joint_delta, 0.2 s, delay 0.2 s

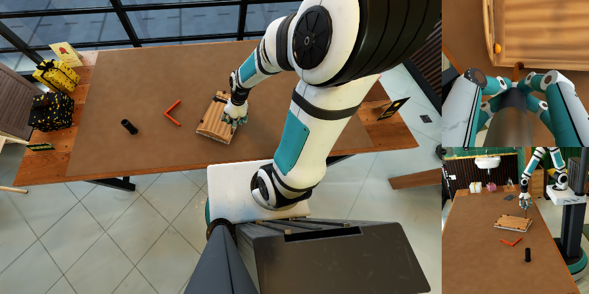R joints -10 12 135 5 35 86, 409 79 151, -4 5 -100, 17 -98 -5, 20, tips 0 -22 143, 17 -6 141, 10 12 140, -10 13 141, -19 -7 143. Torso joints 675. Base. Camera -1 182 836, 38 -4 -92, -10 -100 0

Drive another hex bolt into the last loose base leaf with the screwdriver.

R501511502503487496485t498518489i478505485m489482485r512481485l526504482 B500500500
